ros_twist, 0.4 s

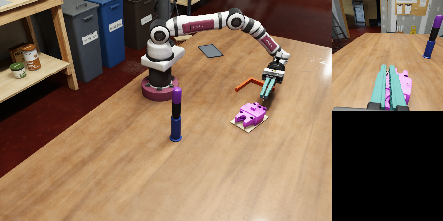R 452 43 877, 4 -97 -23, -100 -2 -7, 6. Camera 630 -968 1528, -42 68 -61, 85 53 0

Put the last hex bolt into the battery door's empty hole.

twist: {linear: {x: 0.010, y: -0.055, z: -0.082}, angular: {x: -0.15, y: 0.14, z: -0.07}}
gripper: {position: 0.000}
